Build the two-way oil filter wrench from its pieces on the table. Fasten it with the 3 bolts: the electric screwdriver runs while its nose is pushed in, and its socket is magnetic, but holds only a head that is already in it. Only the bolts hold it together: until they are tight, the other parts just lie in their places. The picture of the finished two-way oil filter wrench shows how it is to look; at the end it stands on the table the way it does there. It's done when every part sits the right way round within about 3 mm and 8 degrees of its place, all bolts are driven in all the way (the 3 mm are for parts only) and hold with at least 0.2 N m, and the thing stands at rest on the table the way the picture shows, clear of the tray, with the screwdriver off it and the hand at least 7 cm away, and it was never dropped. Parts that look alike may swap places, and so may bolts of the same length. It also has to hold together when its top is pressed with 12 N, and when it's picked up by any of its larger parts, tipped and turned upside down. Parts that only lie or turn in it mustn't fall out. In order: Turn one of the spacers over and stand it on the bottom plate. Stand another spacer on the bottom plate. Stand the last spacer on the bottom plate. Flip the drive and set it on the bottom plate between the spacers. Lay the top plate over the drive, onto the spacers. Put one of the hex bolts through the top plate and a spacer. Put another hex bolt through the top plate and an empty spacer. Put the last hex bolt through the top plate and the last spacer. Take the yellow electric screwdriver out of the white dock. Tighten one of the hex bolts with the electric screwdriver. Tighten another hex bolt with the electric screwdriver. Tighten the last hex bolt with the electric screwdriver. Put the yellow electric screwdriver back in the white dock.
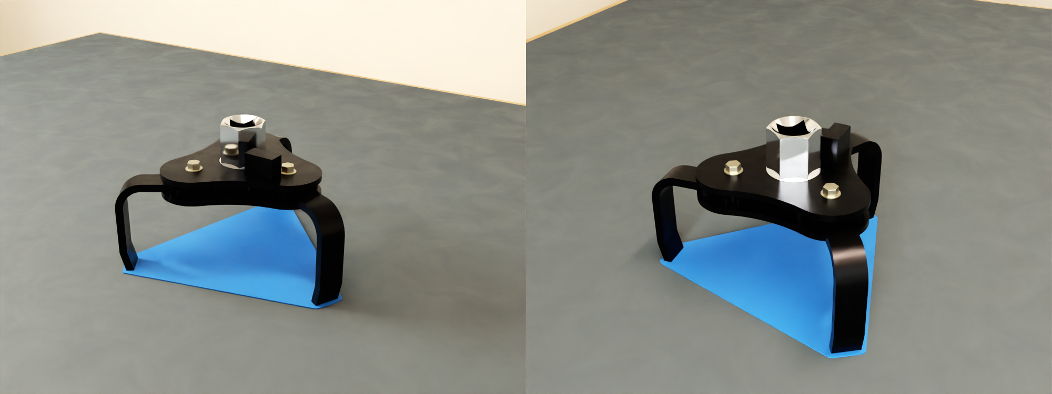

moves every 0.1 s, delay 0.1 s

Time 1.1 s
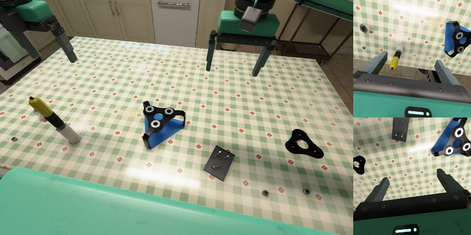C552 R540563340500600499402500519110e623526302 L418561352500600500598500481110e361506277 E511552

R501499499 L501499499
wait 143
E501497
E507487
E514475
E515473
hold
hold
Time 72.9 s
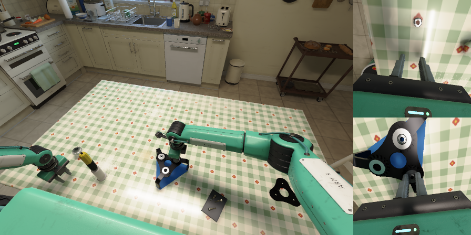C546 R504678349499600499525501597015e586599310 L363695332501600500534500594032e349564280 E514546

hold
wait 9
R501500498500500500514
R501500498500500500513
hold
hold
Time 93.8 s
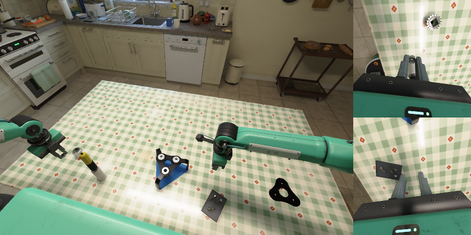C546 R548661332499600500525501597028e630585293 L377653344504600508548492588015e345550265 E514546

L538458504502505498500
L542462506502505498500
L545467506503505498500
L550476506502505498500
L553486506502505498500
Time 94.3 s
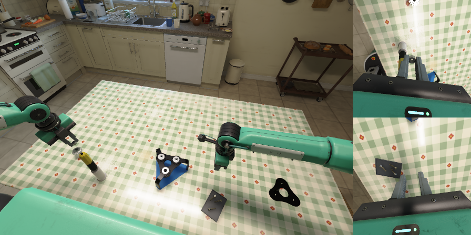C546 R548661332499600500525501597028e630585293 L399635347508599511555487583015e346552267 E514546

L554498507502505498500
L554508508503505498500
L554516506503505498500
L554520504503504498500
L553523499503504498500
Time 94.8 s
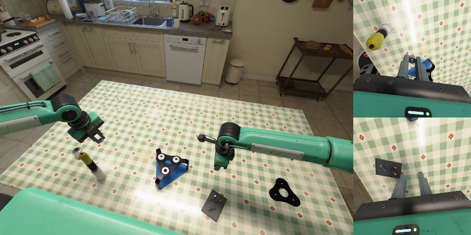C546 R548661332499600499525501597028e630585292 L427640351512598514561482577015e350564286 E514546

L552524495502505498500
L551525490502505498500e520528535
L551525487502505498500
L550523485503505498500
L550523483502505498500
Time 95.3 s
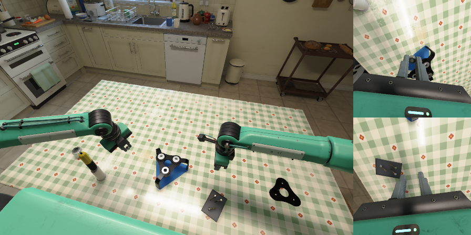C546 R548660332499600500525501597028e630584292 L453653346516597517567477571015e360578303 E514546

L549523483502504498500
L549523483502504498500
L548523482502505498500e533533523
L547522482502505498500
L542521485502504498500
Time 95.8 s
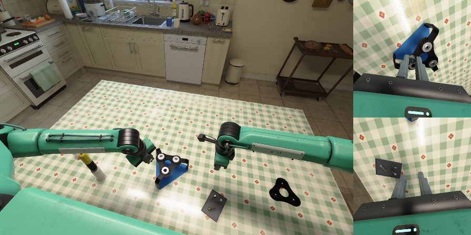C546 R548660332499600500525501597028e630585292 L478666338521596518571472564015e376596315 E514546

L535519487502503498500
L524516490
L515513494501501499500e514511505
L507509497
L503505498
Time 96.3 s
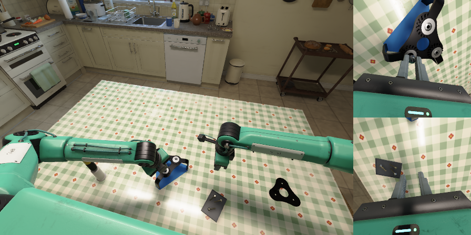C546 R548660332499600500525501597028e630585292 L489674334523595520573469561015e385605318 E514546

L500502499
L500500499
hold
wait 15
L500500499
L500502500
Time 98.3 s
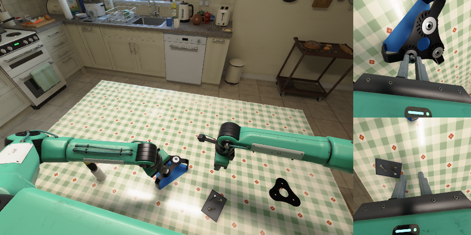C546 R548660332499600500525501597028e630585292 L489675334524595520573469561015e385605318 E514546

L500504500
L500503499
L500502499
L500502499
L500502499
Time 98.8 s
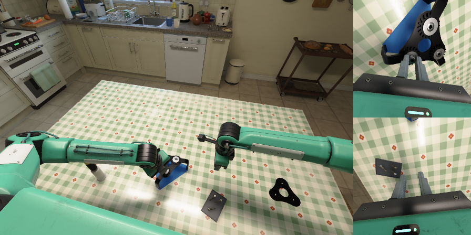C546 R548660332499600500525501597028e630585292 L489677334524595520573469561015e385606317 E514546

L500501498
L499501498
L499501498499500501500
L499501498498500502500
L499501499497500504500
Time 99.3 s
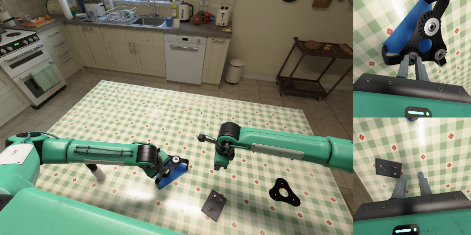C546 R548660332499600500525501597028e630585292 L489677334523596518573471562015e386606318 E514546

L499501499497500505500
L499502498496500505500
L500502498496500505500
L499502498496500505500
L499502498496500505500
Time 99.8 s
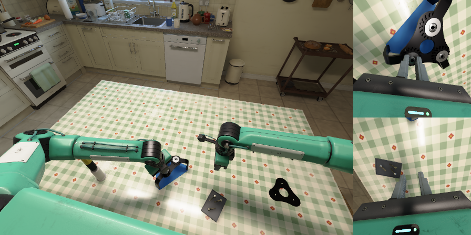C546 R548660332499600500525501597028e630585292 L489678334514598512575481563015e390607321 E514546

L499502498496500504500
L499502498496500504500
L499501499496500505500
L500501499496501505500
L500501499496500505500
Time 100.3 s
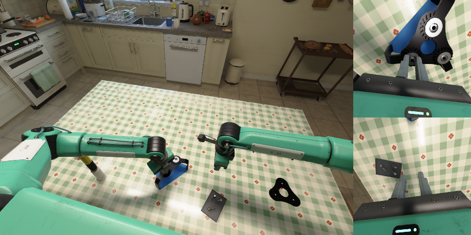C546 R548660332499600500525501597028e630585292 L489678334507600505577492564015e394607324 E514546

L500501499497500505500
L500501499497500505500
L500500499497500504500
hold
hold
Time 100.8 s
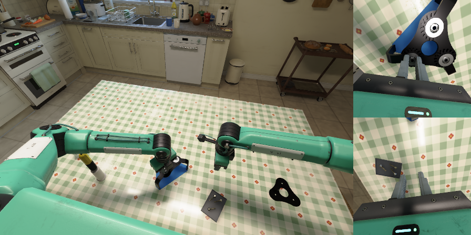C546 R548660332499600500525501597028e630585292 L489678334500600500577501564015e398607326 E514546

hold
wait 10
L500500499500500500514
L500500499500500500513
hold
hold
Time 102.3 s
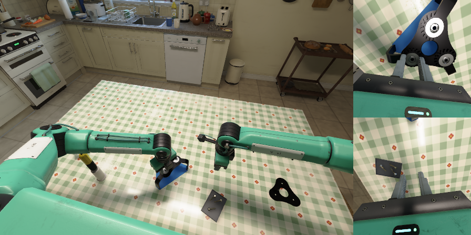C546 R548660332499600500525501597028e630585292 L489678334500600500577500564028e398607326 E514546

Le501497503
L500498499
L500495499
L500493499
L500492499
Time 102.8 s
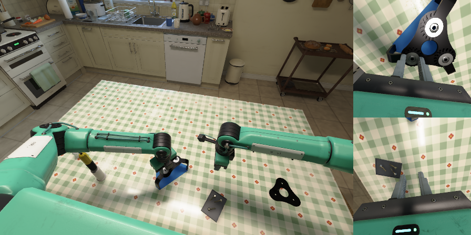C546 R548660332499600499525501597028e630585292 L489677334500600500577500564028e398606327 E514546

hold
hold
hold
L500499499
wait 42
L499498500
L498496500
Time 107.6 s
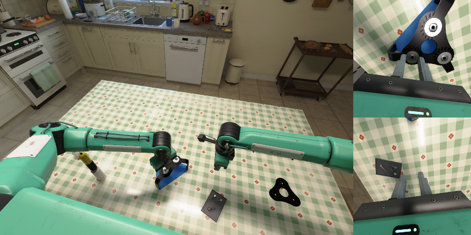C546 R548660332499600500525501597028e630585292 L489676334500600500577500564028e398605327 E514546

L492493501500499500500
L484492503500498500540
L471493507500497500500
L460497510500496500500
L451500512500494500500e463480481
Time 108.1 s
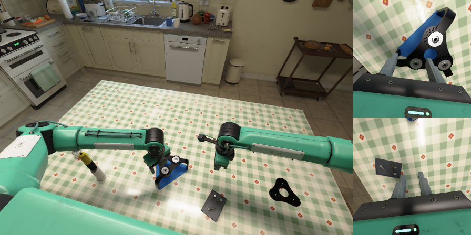C546 R548660332499600500525501597028e630585292 L478673337500600500574500567068e388601323 E514546

L448501513500494500500
L447501513500494500500
L446502513500494500500
L445502514500493500500
L445502513500493500500
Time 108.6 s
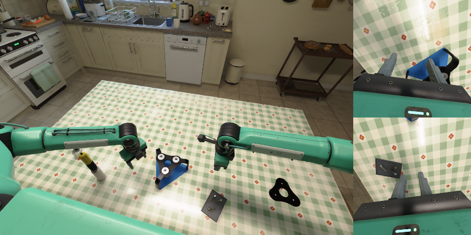C546 R548661332499600499525501597028e630585292 L453674344500600499567500574068e372592313 E514546

L445502513500494501500e476478479
L445502513501494501500
L446502513501493500500
L446501513500493500500
L447501514500494500500
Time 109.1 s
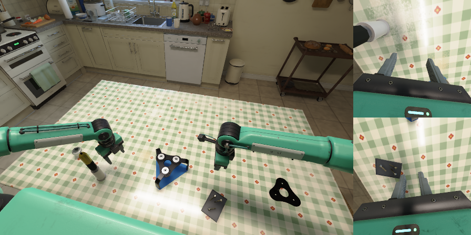C546 R548660332499600500525501597028e630585292 L422676352500600500556500583068e358579298 E514546

L446501513500494500500
L445502512500494501500
L446501513500494501500
L447502513500493500500
L445502513501493500500
